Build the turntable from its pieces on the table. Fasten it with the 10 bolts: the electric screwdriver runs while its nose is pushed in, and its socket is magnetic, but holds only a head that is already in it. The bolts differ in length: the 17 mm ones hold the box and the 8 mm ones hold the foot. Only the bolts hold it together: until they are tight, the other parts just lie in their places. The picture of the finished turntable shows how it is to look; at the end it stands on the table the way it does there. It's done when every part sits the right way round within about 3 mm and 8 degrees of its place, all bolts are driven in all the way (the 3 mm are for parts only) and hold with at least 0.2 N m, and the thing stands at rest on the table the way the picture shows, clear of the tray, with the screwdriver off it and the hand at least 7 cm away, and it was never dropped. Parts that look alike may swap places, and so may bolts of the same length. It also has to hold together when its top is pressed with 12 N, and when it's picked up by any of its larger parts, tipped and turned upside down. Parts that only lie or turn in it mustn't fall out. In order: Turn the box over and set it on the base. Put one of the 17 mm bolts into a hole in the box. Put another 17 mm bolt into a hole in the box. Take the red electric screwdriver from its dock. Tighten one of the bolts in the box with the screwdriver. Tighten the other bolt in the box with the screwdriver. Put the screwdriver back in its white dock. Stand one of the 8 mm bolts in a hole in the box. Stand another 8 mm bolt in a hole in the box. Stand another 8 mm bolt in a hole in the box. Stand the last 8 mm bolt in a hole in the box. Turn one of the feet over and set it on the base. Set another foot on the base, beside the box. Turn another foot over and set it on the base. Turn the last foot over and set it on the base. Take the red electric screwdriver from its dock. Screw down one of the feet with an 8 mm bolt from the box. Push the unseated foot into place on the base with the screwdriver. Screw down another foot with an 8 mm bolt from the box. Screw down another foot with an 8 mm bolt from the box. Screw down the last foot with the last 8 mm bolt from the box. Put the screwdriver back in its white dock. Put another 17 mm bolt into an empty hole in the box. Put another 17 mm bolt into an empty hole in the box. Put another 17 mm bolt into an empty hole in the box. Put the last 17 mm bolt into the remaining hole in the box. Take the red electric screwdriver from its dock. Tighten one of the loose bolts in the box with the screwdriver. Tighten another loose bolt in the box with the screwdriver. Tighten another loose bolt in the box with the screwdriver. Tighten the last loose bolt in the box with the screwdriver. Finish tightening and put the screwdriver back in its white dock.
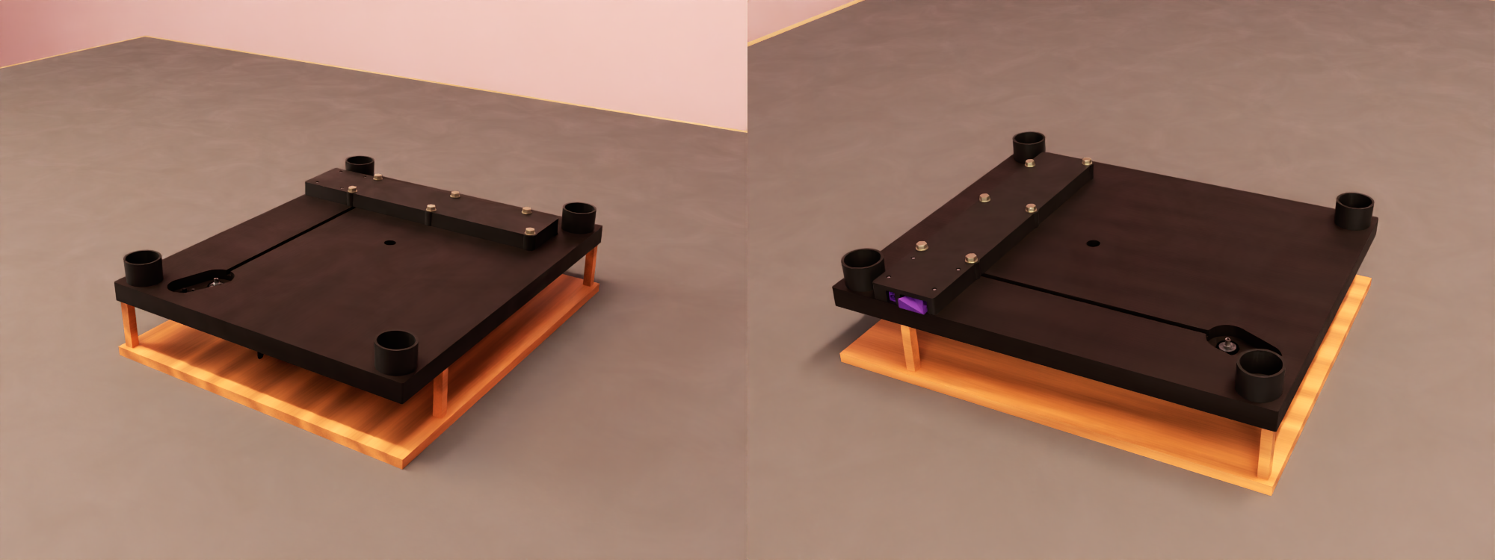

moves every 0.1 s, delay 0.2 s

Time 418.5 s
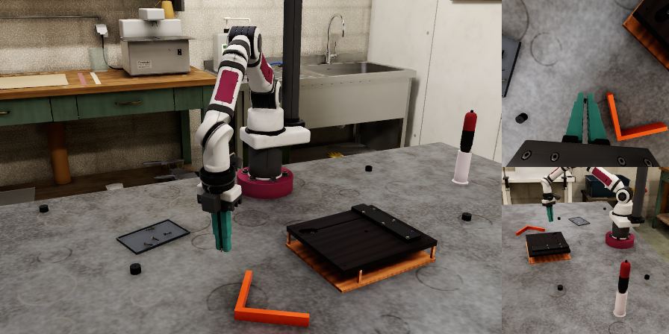C520 R487621456502599510591503458006

R533497493505467499500
R533497494506467499500
R534497496506467500500
R533496496506468502500
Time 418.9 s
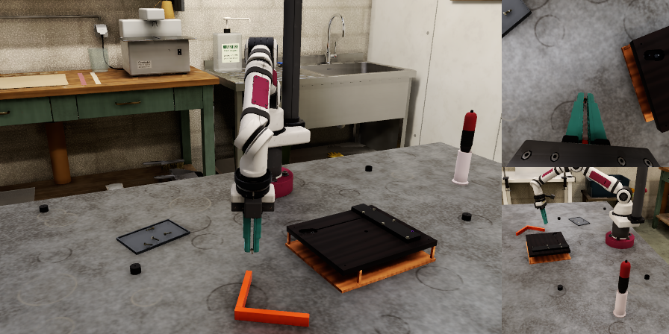C520 R502619453495598518600503508006

R533496497506468503500
R534497498507467504500
R533498499507467505500
R533497500506468506500
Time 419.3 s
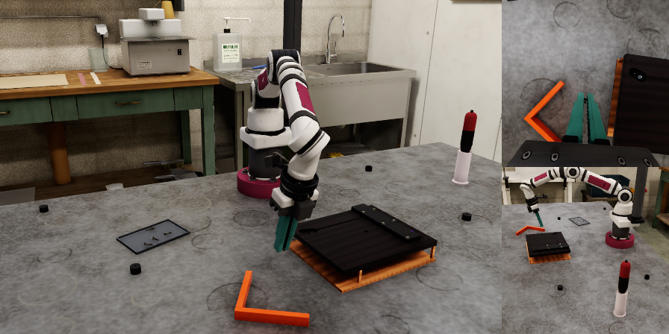C520 R518618451481596522583503555006

R533497501505468507500
R533497503504468508500
R534496504504468509500
R533496504503468510500
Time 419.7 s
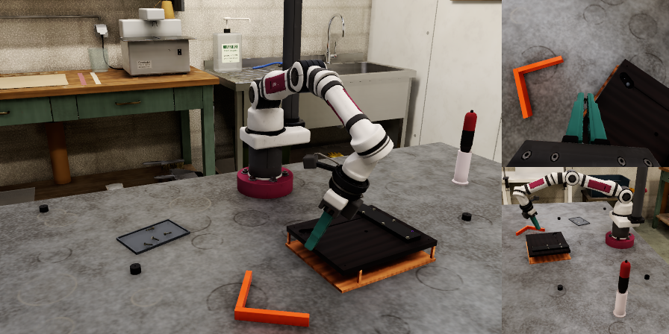C520 R533617452461591517546503589006

R533497505502468510500
R533497505500469511500
R533497507498469511500
R533496508497469511500
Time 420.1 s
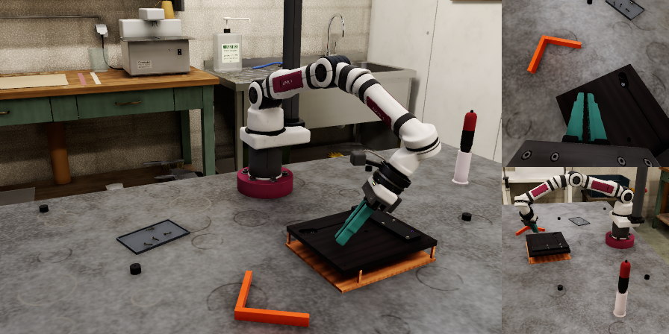C520 R548616455444583496498503600006

R532496509496469512500
R531496510494470512500
R531496511493470511500
R531497512492470510500
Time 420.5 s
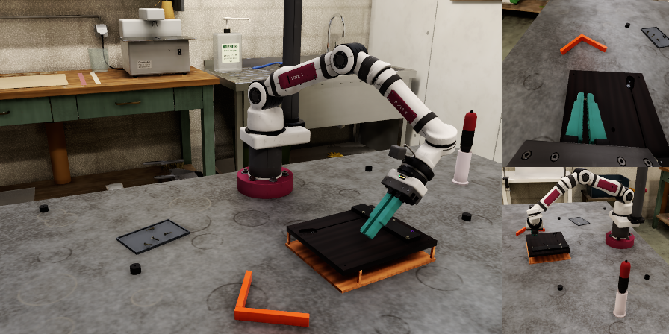C520 R563614460439570463451504587006

R530497513490470510500
R529496513488470509500
R529497513487471507500
R528498514486471506500
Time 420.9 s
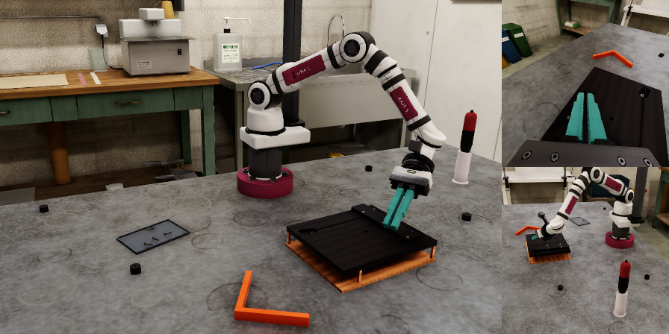C520 R575613466455553429417504556006

R526499513486473505500
R522502511489478503500
R515505508492485501500
R508507505495492500500
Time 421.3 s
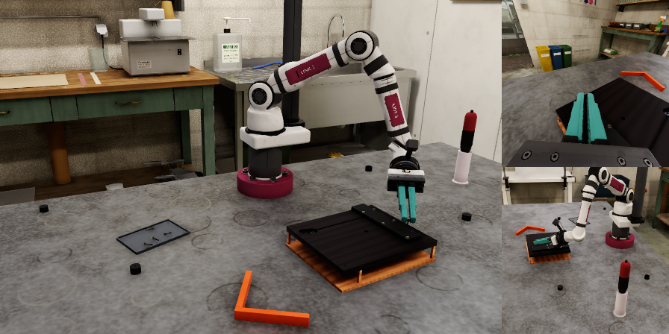C520 R587613472486534407401503516006

R503506501498497500500
R500504499500499501500
hold
hold
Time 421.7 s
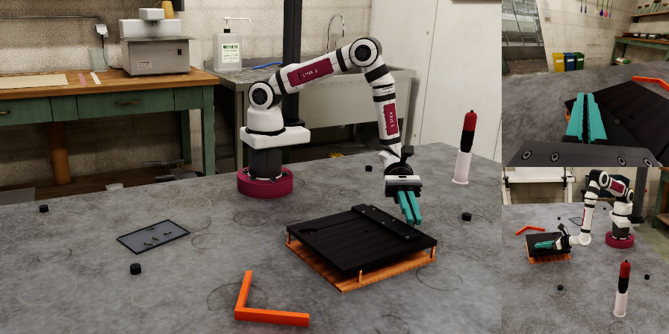C520 R589615474496528404400503505006

R500500500
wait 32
R499502500
R499505500
R500505500
hold
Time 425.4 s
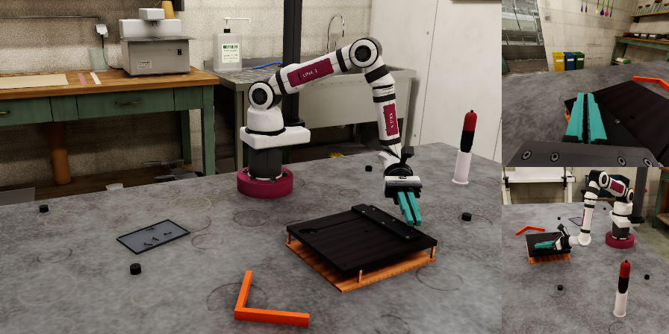C520 R589616474496528404400503505006

hold
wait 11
R500501500
hold
R500501500
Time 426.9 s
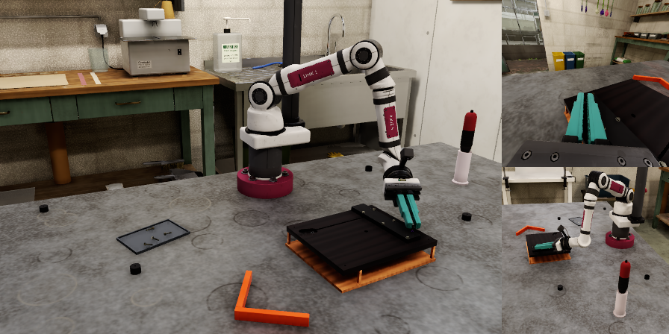C520 R589617474496528404400503505006

R500501500
R500501500
R500501500
R500501500
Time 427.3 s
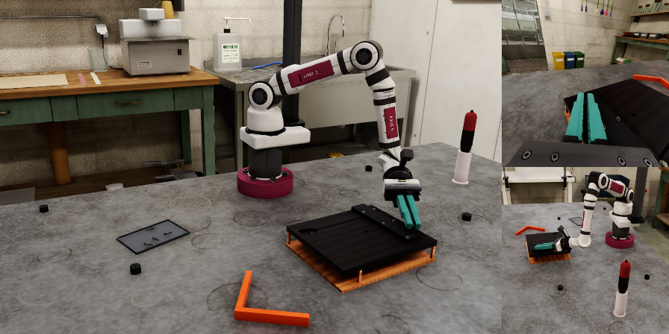C520 R589618474496528404400503505006

R500501500
R500501500
R500501500
hold
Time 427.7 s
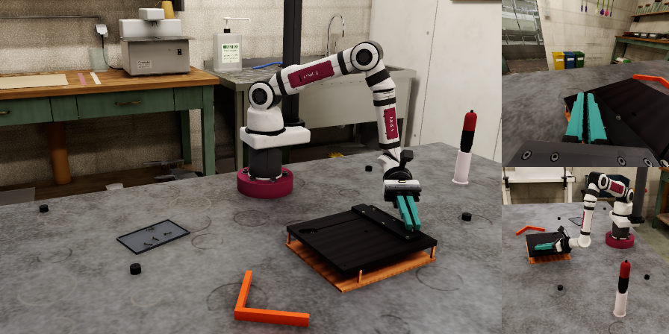C520 R589618474496528404400503505006

hold
hold
hold
hold
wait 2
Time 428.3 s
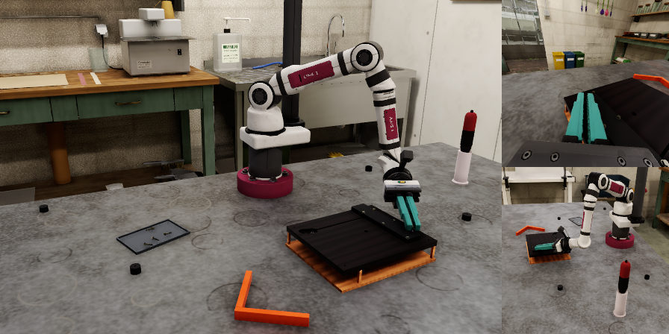C520 R589619474496528404400503505006

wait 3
R500500500500500500515
R500500500500500500506
hold
R500499500
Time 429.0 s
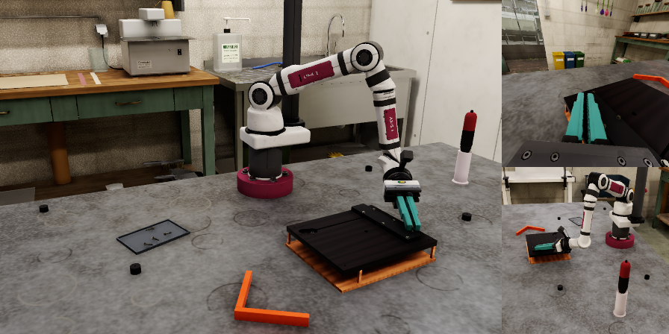C520 R589619474496528404400503505010

R500498500
R500495500
R499492500
R499491500
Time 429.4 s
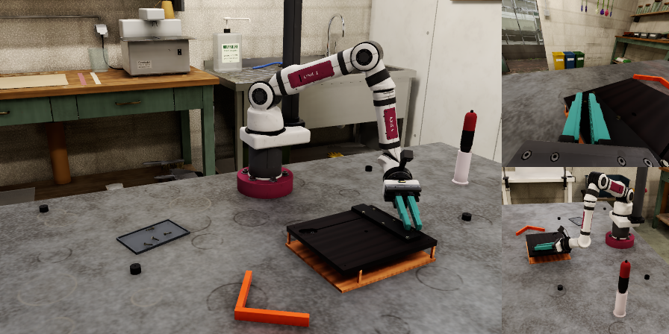C520 R589618474496528404400503505012

R500492500
R500494500
hold
hold
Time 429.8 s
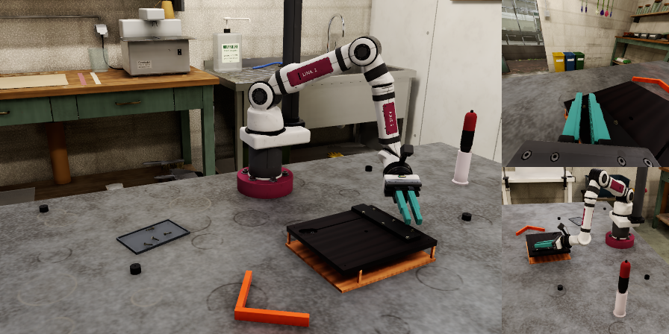C520 R589615474496528404400503505012

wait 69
R501500500500500500503
R502500500503502500500
R503500501507506499505
R506501503513511498500
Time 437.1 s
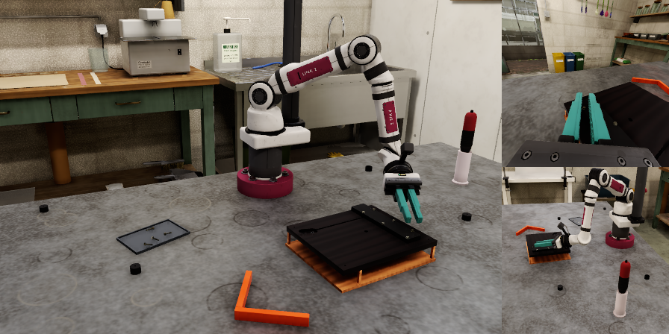C520 R589614474496528404400503505012

R510502505519515496500
R513503507522519494500
R514503508524521492505
R515503509524521490500
